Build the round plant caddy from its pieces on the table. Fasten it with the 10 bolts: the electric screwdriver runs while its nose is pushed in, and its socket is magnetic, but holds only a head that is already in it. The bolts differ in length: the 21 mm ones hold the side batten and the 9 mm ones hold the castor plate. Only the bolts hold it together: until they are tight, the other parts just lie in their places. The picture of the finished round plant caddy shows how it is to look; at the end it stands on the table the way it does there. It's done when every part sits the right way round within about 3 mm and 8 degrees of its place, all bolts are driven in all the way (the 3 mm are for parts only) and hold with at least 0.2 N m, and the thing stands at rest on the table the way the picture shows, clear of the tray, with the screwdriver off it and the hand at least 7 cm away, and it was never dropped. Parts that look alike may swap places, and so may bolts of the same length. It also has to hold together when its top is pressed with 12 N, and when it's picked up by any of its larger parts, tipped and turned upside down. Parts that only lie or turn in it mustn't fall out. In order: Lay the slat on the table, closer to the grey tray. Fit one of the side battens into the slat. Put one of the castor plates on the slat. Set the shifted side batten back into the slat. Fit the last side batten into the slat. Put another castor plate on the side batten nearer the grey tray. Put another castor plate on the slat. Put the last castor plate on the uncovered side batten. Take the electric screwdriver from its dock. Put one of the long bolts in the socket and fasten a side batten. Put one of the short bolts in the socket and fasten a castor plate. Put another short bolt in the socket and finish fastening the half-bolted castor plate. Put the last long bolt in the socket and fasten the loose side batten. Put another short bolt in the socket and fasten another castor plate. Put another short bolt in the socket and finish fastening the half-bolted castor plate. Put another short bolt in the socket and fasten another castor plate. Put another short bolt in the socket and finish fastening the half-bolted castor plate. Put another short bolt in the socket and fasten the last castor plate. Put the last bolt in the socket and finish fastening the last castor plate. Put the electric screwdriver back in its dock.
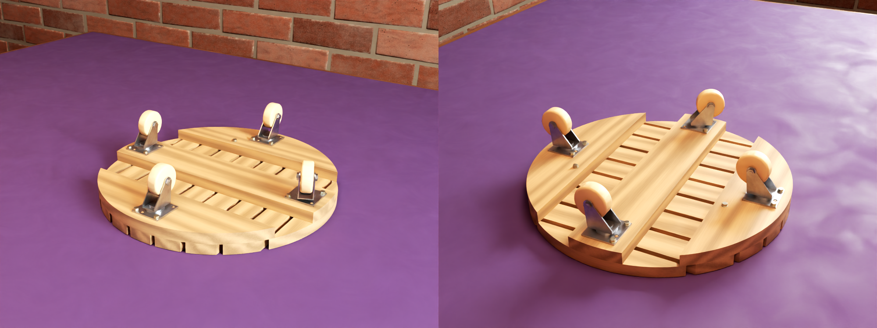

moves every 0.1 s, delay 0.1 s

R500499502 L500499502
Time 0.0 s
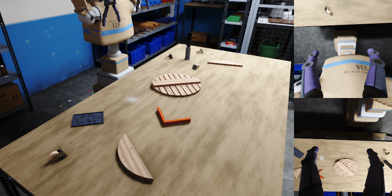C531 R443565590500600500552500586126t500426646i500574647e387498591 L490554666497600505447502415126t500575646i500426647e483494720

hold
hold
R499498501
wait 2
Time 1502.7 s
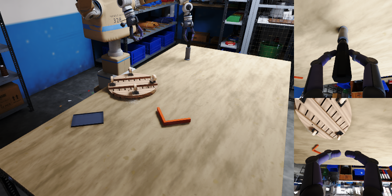C531 R488586561536591477552501585008t500487630i500512630e416509555 L581610660513595472583505555026t500521645i500479646e541528721

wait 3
L499498501i500545473
hold
hold
L498499501
L498501501
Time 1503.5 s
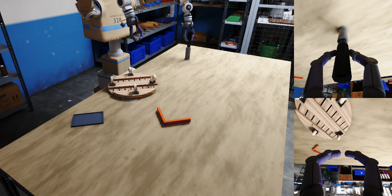C531 R488586561536591477552501585008t500487630i500512630e416509555 L581610660513595472583505555026t500521645i500479646e541528721

L499502501
L499501501
L498500501
hold
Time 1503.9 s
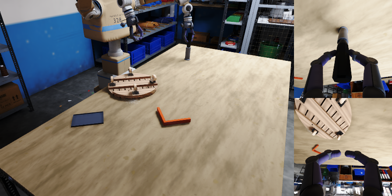C531 R488586561536591477552501585008t500487630i500512630e416509555 L581612660513595472583505555026t500521645i500479646e541529721

hold
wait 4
L499499501t500483493i500526490
Lt500501500i500501500
Lt500502500i500498500
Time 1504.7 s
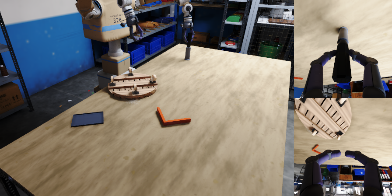C531 R488586561536591477552501585008t500487630i500512630e416509555 L581612660513595472583505555027t500521645i500478646e541529721

Lt500504500i500496500
L499500501t500510500i500490500
Lt500517501i500483500
Lt500513501i500487500
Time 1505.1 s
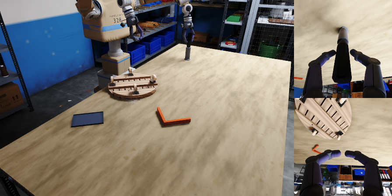C531 R488586561536591477552501585008t500487630i500512630e416509555 L581612660513595472583505555042t500529645i500471646e542529721

Li500493500
hold
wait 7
L499497501
L498495502
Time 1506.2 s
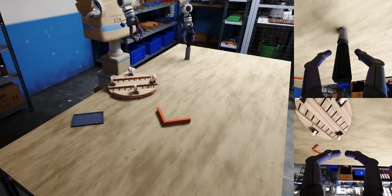C531 R488586561536591477552501585008t500487630i500512630e416509555 L581612660513595472583505555062t500539646i500461646e542529721

L498492503
L498487504
L497482505t500501500i500499500
L495477506e495485502
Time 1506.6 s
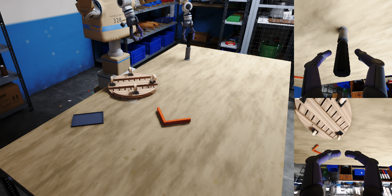C531 R488586561536591477552501585008t500487630i500512630e416509555 L581608661513595472583505555062t500540646i500461646e541527722

L495472507t500504500i500496500
L495468508
L496466508t500507500i500492500
L496466507i500494500
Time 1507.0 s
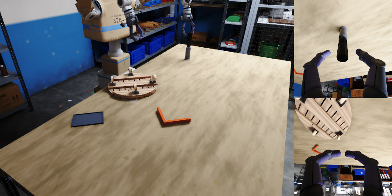C531 R488586561536591477552501585008t500487630i500512630e416509555 L579596664514595472583505555069t500543646i500458646e539520726

L496469506t500508500i500492500
L496473505
L497478504t500505500i500495500
L498484503
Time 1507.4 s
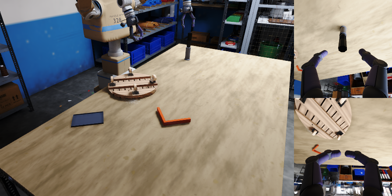C531 R488586561536591477552501585008t500487630i500512630e416509555 L578583666513595472583505555085t500552646i500450647e536513727

L498491502i500498500
L498495502
hold
hold
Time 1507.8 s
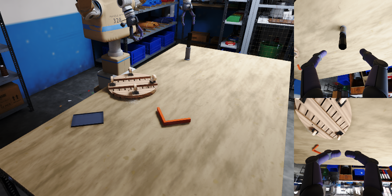C531 R488586561536591477552501585008t500487630i500512630e416509555 L578580667513595472583505555089t500553646i500448647e534511727

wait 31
Rt500495500i500505500
Rt500484500i500517500
Rt500479505i500528512
Rt500473514i500534516
Rt500475514
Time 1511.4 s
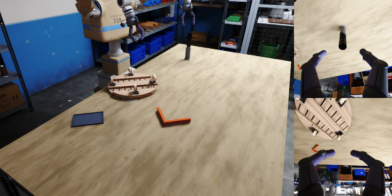C531 R488586561536591477552501585047t500469634i500532638e416509555 L578580667513595472583505555089t500553646i500448647e534511727

Ri500515505
hold
hold
Rt500499500
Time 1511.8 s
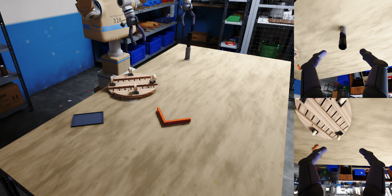C531 R488586561536591477552501585088t500448646i500553647e416509555 L578580667513595472583505555089t500553646i500448647e534511727

Rt500498500
hold
Rt500499500
hold
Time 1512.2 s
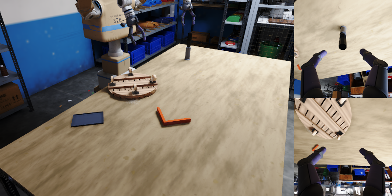C531 R488586561536591477552501585090t500446646i500553647e416509555 L578580667513595472583505555089t500553646i500448647e534511727

hold
hold
hold
hold
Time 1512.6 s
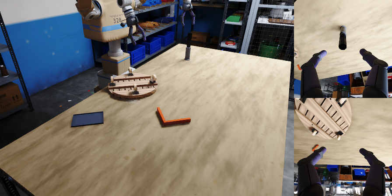C531 R488586561536591477552501585090t500446646i500553647e416509555 L578580667513595472583505555089t500553646i500448647e534511727

done
